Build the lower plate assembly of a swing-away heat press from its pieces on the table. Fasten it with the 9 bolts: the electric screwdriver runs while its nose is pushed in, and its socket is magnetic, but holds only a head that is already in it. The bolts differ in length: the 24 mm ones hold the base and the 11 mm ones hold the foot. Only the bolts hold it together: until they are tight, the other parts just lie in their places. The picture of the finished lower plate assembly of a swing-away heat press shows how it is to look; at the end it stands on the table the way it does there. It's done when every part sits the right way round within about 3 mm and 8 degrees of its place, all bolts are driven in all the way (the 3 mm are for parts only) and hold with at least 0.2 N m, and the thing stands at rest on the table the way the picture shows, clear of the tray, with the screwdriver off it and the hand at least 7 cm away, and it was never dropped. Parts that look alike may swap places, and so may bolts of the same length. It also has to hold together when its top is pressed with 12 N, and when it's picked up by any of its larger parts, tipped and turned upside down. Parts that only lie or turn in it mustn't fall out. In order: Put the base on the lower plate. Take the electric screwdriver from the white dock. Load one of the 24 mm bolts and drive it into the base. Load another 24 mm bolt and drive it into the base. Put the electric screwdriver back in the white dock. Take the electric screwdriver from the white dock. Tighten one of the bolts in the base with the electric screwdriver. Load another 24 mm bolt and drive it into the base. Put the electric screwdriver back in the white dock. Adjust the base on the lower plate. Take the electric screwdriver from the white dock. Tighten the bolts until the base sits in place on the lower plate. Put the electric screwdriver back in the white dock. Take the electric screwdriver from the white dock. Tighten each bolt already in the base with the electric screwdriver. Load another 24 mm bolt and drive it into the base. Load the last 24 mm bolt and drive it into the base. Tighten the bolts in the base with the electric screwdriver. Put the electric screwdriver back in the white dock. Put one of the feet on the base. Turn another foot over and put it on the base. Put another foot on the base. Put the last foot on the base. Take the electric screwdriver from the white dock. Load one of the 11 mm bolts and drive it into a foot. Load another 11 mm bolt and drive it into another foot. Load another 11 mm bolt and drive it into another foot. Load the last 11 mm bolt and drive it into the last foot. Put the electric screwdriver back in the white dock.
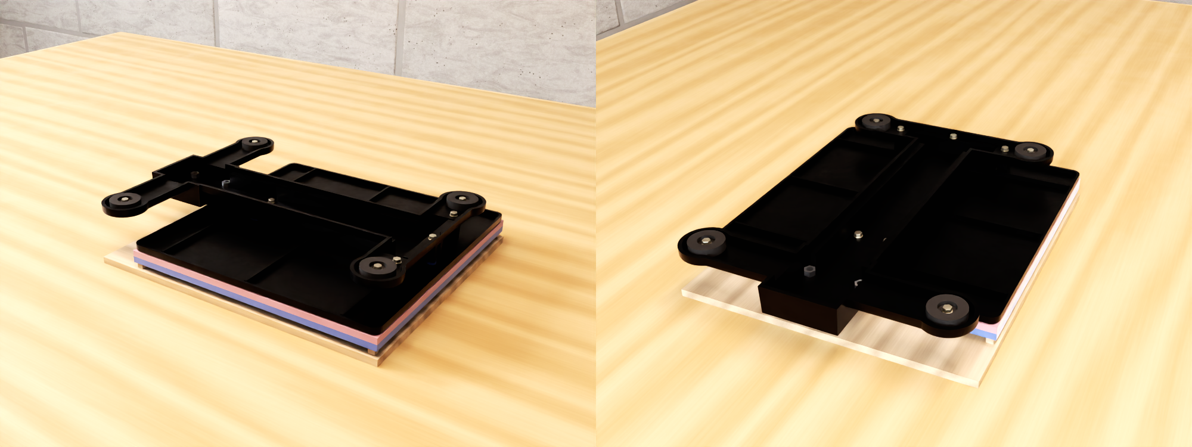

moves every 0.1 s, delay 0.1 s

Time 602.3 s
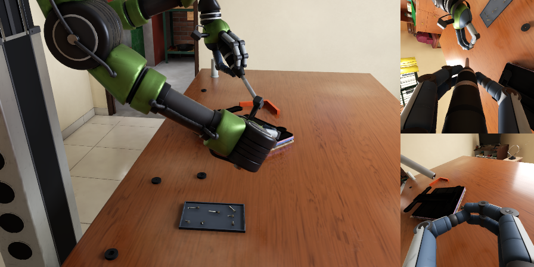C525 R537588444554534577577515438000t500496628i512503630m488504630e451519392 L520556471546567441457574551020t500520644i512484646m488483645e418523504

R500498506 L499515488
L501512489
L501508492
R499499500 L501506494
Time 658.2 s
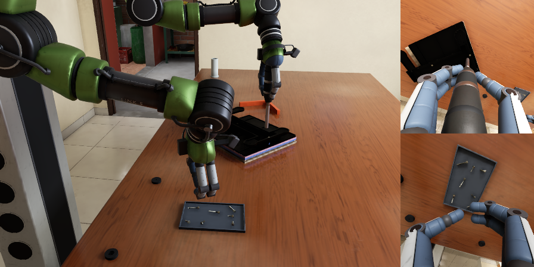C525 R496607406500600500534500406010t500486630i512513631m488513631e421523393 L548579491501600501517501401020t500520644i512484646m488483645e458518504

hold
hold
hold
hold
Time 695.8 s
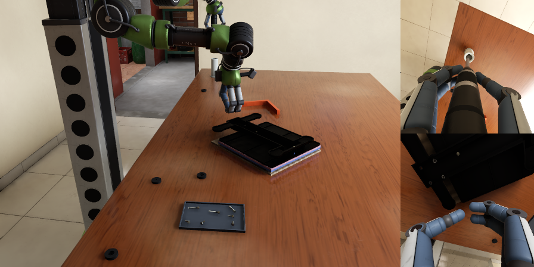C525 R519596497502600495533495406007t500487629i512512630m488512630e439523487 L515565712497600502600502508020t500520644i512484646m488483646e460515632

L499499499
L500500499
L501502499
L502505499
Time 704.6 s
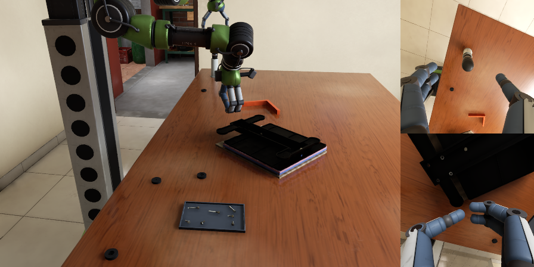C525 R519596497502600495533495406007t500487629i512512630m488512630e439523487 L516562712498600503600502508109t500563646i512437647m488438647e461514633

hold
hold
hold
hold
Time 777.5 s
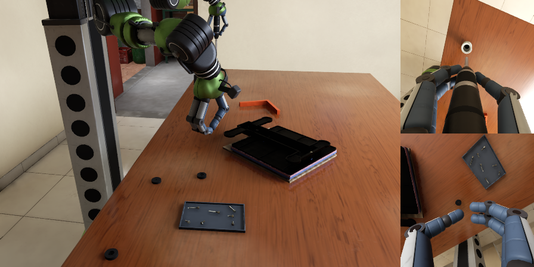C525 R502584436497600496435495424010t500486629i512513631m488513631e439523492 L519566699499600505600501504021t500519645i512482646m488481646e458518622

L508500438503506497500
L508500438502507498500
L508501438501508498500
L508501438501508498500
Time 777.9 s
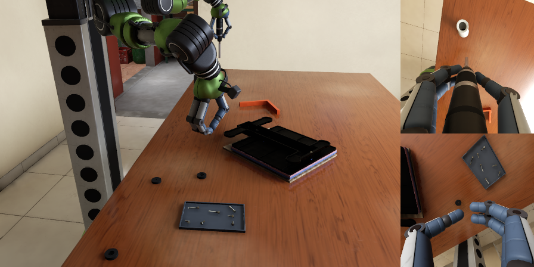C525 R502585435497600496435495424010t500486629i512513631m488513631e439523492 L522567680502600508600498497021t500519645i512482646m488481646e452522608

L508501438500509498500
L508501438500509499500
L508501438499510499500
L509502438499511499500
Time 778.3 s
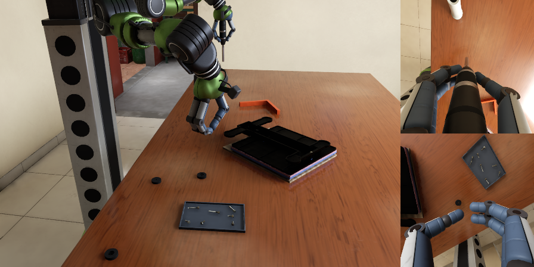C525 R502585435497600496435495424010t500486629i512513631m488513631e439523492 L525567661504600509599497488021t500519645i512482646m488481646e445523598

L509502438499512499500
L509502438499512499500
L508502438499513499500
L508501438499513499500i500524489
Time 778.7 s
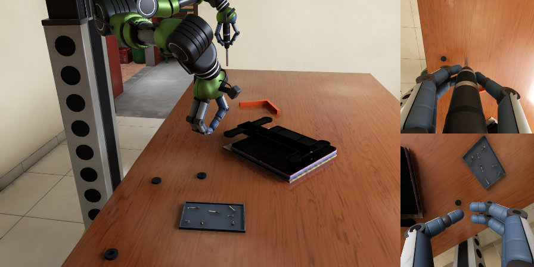C525 R502585435497600496435495424010t500486629i512513631m488513631e439523492 L528569642505600508597497475021t500519645i512482646m488481646e438523593

L508501438499514499500
L508502438499515500500
L509502438498515500500
L509502439498516500500
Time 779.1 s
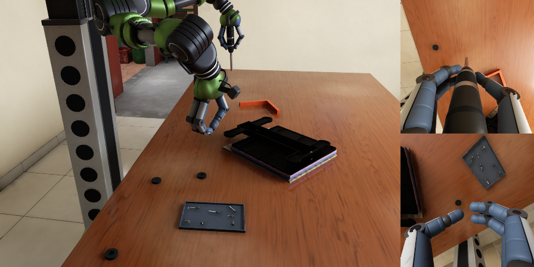C525 R502585435497600496435495424010t500486629i512513631m488513631e439523492 L531569625507600507593496462021t500519645i512482646m488481646e434522592

L509502439498516499500
L508502439499516499500
L508502439499516499500
L508501439499516499500
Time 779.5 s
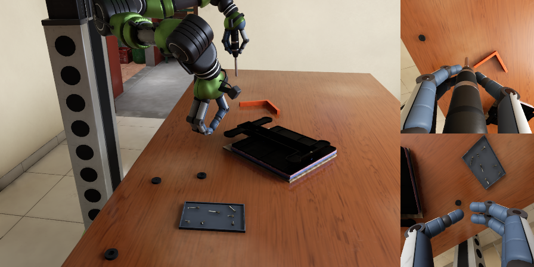C525 R502585435497600496435495424010t500486629i512513631m488513631e439523492 L535571604508600504584496446020t500519645i512482646m488482646e431522594

L509501439498516499500
L509501439498516499500
L510501438498515499500
L509501438498515499500
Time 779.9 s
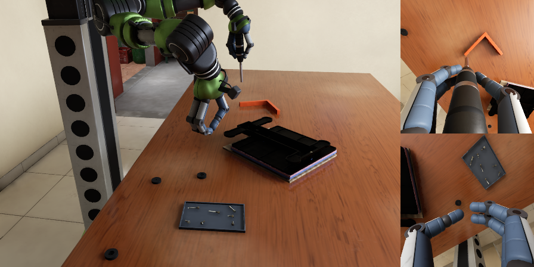C525 R502585435497600496435495424010t500486629i512513631m488513631e439523492 L538571585509600502573495432020t500519645i512482646m488482646e434522597

L509500438498514499500
L509501439498514499500
L509501439498513499500
L510501438499513500500
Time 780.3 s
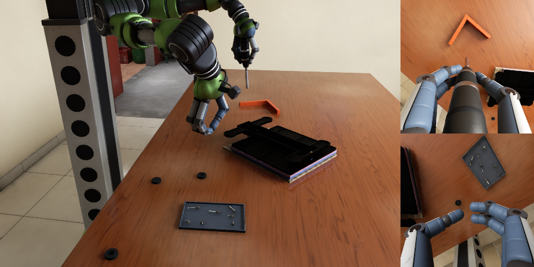C525 R502585435497600496435495424010t500486629i512513631m488513631e439523492 L541572568510599500564493423020t500519645i512482646m488482646e438523598

L510500438499512500500
L510500438499512500500
L510501438498511500500
L510501438498510501500
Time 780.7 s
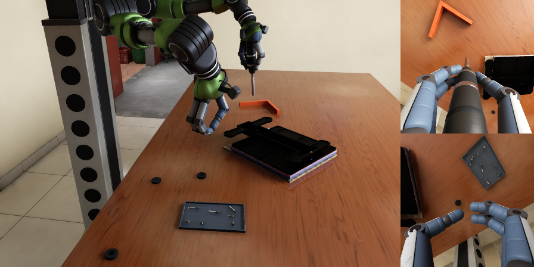C525 R502585435497600496435495424010t500486629i512513631m488513631e439523492 L544573547510600498552493415020t500519645i512482646m488482646e449523594

L509501439499509501500
L509501439499509502500
L509501439500508502500
L509501439500508503500
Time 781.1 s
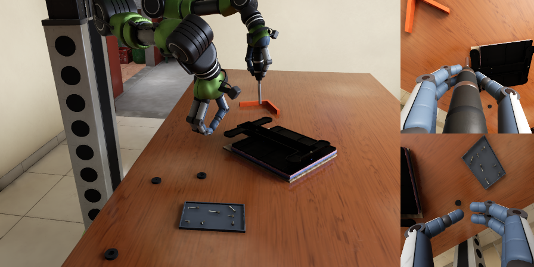C525 R502585435497600496435495424010t500486629i512513631m488513631e439523492 L548574528507600497544494410020t500519645i512482646m488482646e460521587

L509501439501507503500
L509501440501507504500
L508503445502506504500
L507506452502505504500
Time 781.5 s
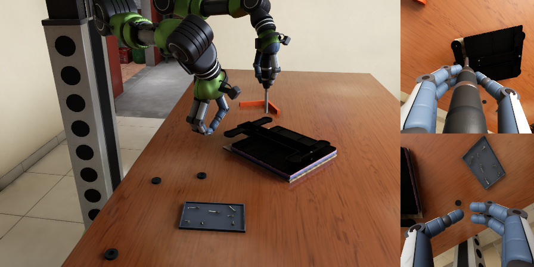C525 R502585435497600496435495424010t500486629i512513631m488513631e439523492 L551575509503600498537497407020t500519645i512482646m488482646e472516576

L505510462502504503500
L503514473501502503500
L501517484
L500518492500501501500
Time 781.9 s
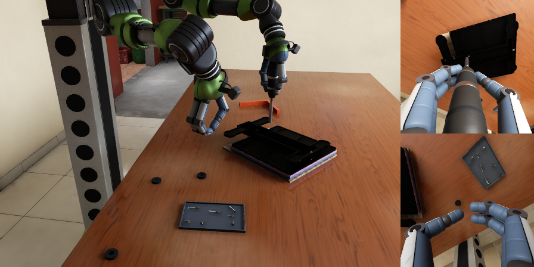C525 R502585435497600496435495424010t500486629i512513631m488513631e439523492 L553580498499600500534501406020t500519645i512482646m488482646e480511568

L499515497
L499511500
hold
L499502501
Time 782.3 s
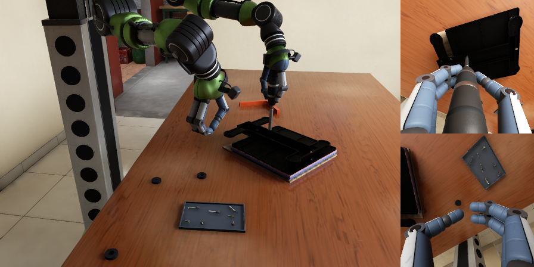C525 R502585435497600496435495424010t500486629i512513631m488513631e439523492 L553584497499600500533501406020t500519645i512482646m488482646e481510567

hold
hold
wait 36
L499500501
L499501501
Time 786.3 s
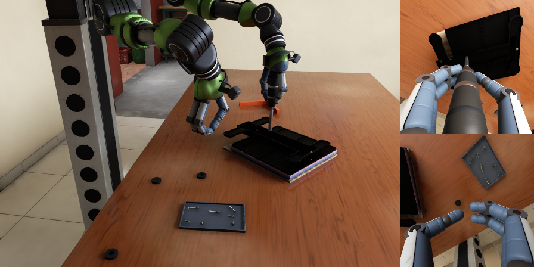C525 R502585435497600496435495424010t500486629i512513631m488513631e439523492 L553585497499600500533500406020t500519645i512482646m488482646e481510567

L498503500
L498505500
L498506500
L499506500
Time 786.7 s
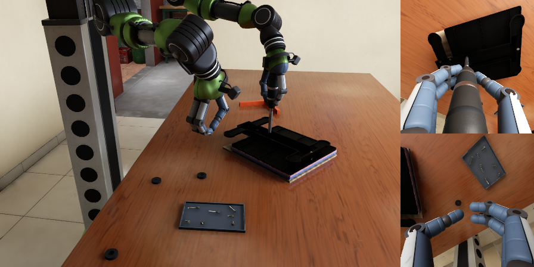C525 R502585435497600496435495424010t500486629i512513631m488513631e439523492 L552587497499600500533501406020t500519645i512482646m488482646e481509566

L499506500
L499504500
L498504501
L499502501
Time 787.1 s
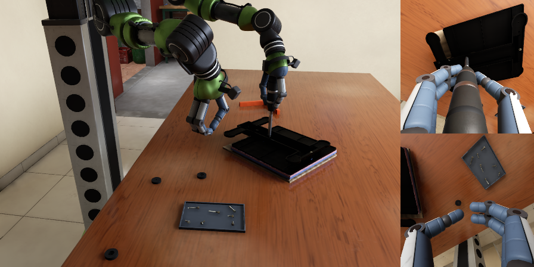C525 R502585435497600496435495424010t500486629i512513631m488513631e439523492 L552589497499600500533501406020t500519645i512482646m488482646e482509566

L499502501
L499502501
L499502501
L499502501
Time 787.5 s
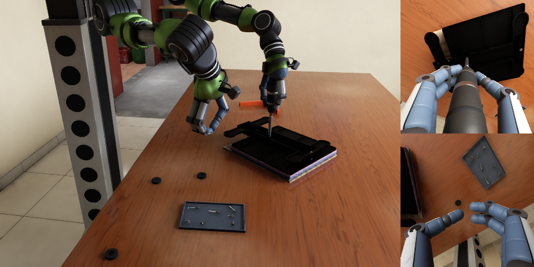C525 R502585435497600496435495424010t500486629i512513631m488513631e439523492 L552590497499600500533500406020t500519645i512482646m488482645e482509566

L499498501
hold
hold
hold
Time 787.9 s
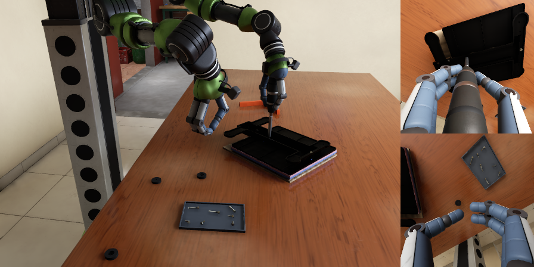C525 R502585435497600496435495424010t500486629i512513631m488513631e439523492 L552590497499600500533501406020t500519645i512482646m488482645e482509566

hold
hold
hold
hold
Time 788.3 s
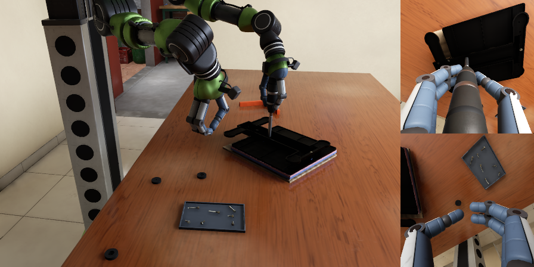C525 R502585435497600496435495424010t500486629i512513631m488513631e439523492 L552590497499600500533500406020t500519645i512482646m488482645e482509566

hold
hold
hold
hold
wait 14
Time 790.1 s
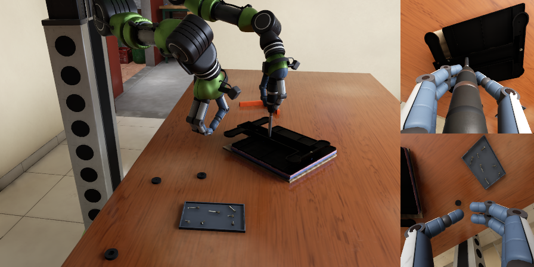C525 R502585435497600496435495424010t500486629i512513631m488513631e439523492 L552590497499600500533500406020t500519645i512482646m488482645e482509566

hold
hold
hold
hold
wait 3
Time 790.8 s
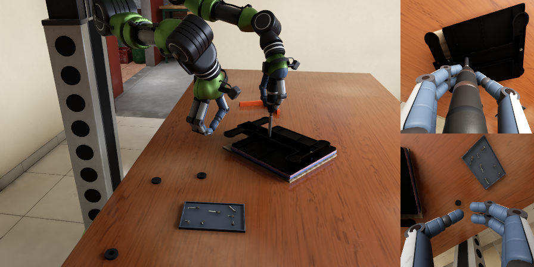C525 R502585435497600496435495424010t500486629i512513631m488513631e439523492 L552590497499600500533500406020t500519645i512482646m488482645e482509566

hold
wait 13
L499499501
L499502501
L498504501
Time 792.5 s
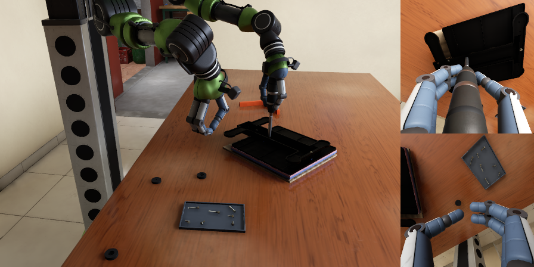C525 R502585435497600496435495424010t500486629i512513631m488513631e439523492 L552590497499600500533500406020t500519645i512482646m488482645e482509566

L498506502
hold
L498504502
hold
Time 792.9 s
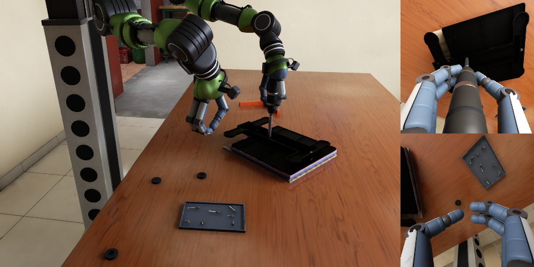C525 R502585435497600496435495424010t500486629i512513631m488513631e439523492 L552590497499600500533500406020t500519644i512482646m488482645e483508565

hold
L499503502t500470485
hold
L499504502
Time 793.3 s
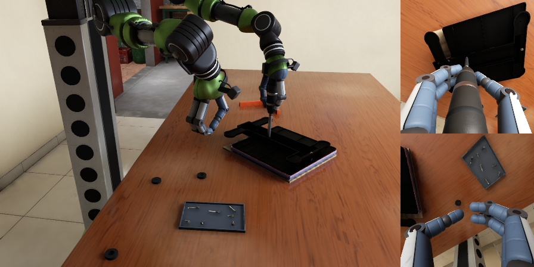C525 R502585435497600496435495424010t500486629i512513631m488513631e439523492 L552590497499600500533501406020t500519645i512482646m488482645e483508565

hold
hold
hold
hold
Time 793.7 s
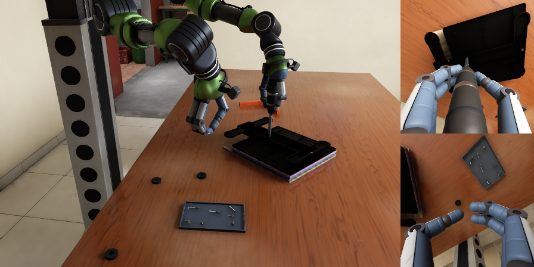C525 R502585435497600496435495424010t500486629i512513631m488513631e439523492 L553591497499600501533501406020t500519645i512482646m488482645e483508565

hold
hold
hold
L497502501
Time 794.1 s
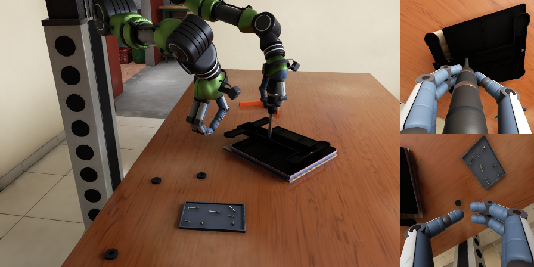C525 R502585435497600496435495424010t500486629i512513631m488513631e439523492 L553591497499600501533501406020t500519645i512482646m488482645e483508565

hold
hold
hold
hold
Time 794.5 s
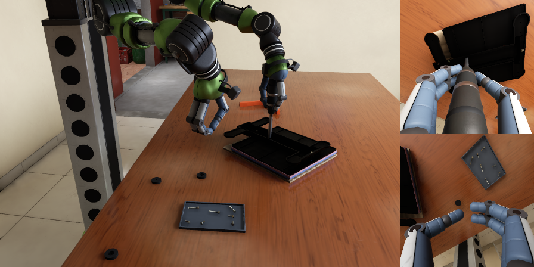C525 R502585435497600496435495424010t500486629i512513631m488513631e439523492 L553591497499600501533501406020t500519645i512482646m488482645e483508565

hold
hold
hold
hold
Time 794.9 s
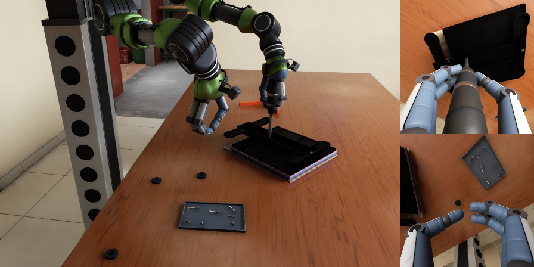C525 R502585435497600496435495424010t500486629i512513631m488513631e439523492 L553591497500600501533501406020t500519645i512482646m488482645e483508565

hold
hold
hold
hold
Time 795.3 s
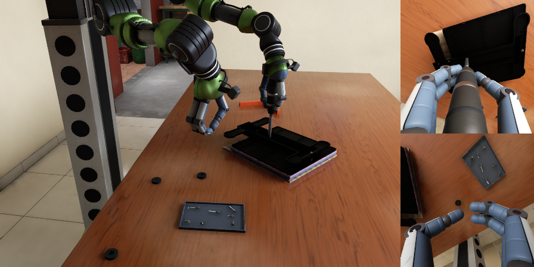C525 R502585435497600496435495424010t500486629i512513631m488513631e439523492 L553591497500600501533501406020t500519645i512482646m488482645e483508565

hold
hold
L498503502
L498504502
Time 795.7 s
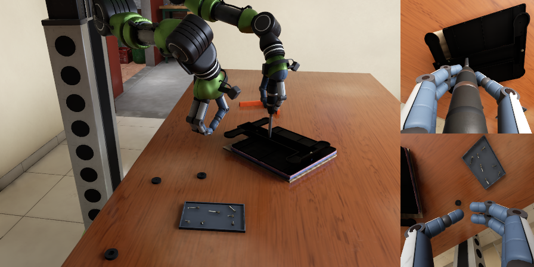C525 R502585435497600496435495424010t500486629i512513631m488513631e439523492 L553591497500600501533501406020t500519645i512482646m488482645e483508565

hold
hold
hold
hold
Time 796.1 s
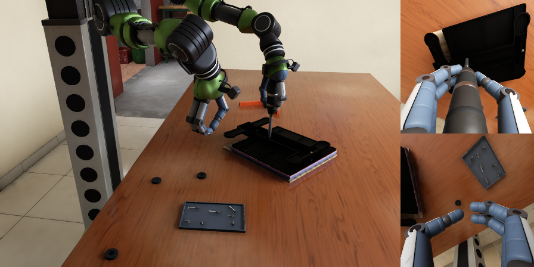C525 R502585435497600496435495424010t500486629i512513631m488513631e439523492 L553591497499600501533501406020t500519645i512482646m488482645e483508565

hold
L497503501
hold
hold
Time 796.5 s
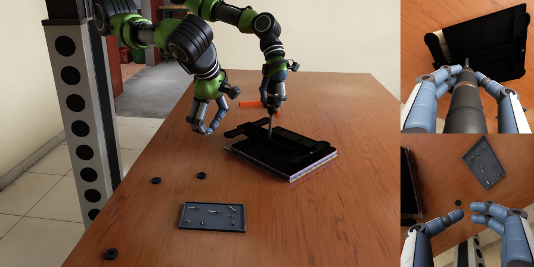C525 R502585435497600496435495424010t500486629i512513631m488513631e439523492 L553591497499600500533501406020t500519645i512482646m488482645e483508565

hold
hold
L498503502
hold
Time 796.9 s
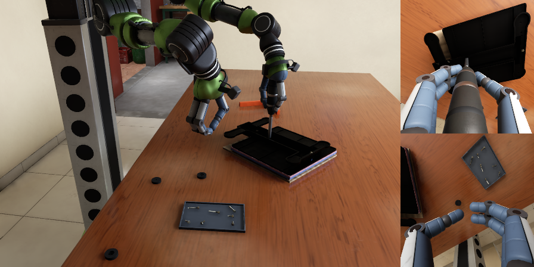C525 R502585435497600496435495424010t500486629i512513631m488513631e439523492 L553591497500600501533501406020t500519645i512482646m488482645e483508565

hold
hold
hold
hold
